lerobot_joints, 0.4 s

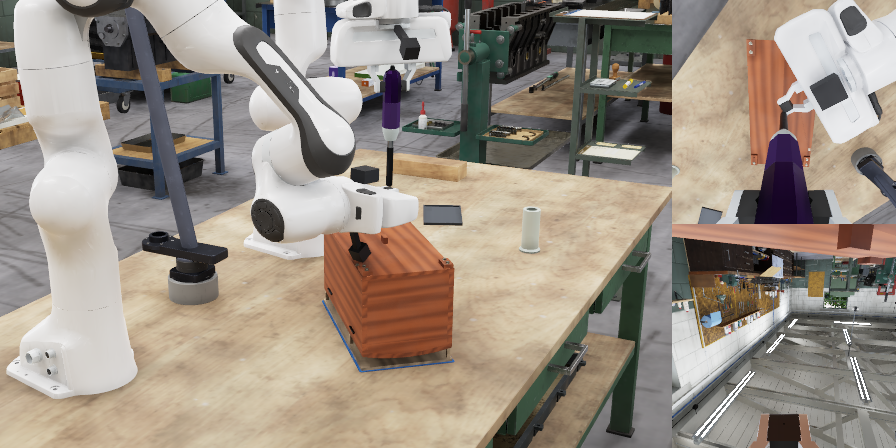R joints 31 -4 -2 152 128 64 25, 439 -11 280, 26 96 -7, -97 26 0, 0. L joints 37 -9 6 109 1 76 -183, 440 -3 467, 4 -4 -100, -72 -69 0, 28. Camera 1131 -1455 757, -46 83 -32, 88 48 -1
{"right_j1.pos": 31.5, "right_j2.pos": -4.0, "right_j3.pos": -2.0, "right_j4.pos": 151.9, "right_j5.pos": 127.9, "right_j6.pos": 64.5, "right_j7.pos": 25.1, "right_grip.pos": 0, "left_j1.pos": 37.3, "left_j2.pos": -8.9, "left_j3.pos": 5.9, "left_j4.pos": 109.5, "left_j5.pos": 1.0, "left_j6.pos": 76.0, "left_j7.pos": -183.4, "left_grip.pos": 35}

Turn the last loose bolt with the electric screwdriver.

{"right_j1.pos": 31.5, "right_j2.pos": -4.1, "right_j3.pos": -2.0, "right_j4.pos": 151.9, "right_j5.pos": 128.0, "right_j6.pos": 64.5, "right_j7.pos": 25.1, "right_grip.pos": 0, "left_j1.pos": 37.3, "left_j2.pos": -8.9, "left_j3.pos": 5.9, "left_j4.pos": 109.4, "left_j5.pos": 1.0, "left_j6.pos": 76.1, "left_j7.pos": -183.4, "left_grip.pos": 0}
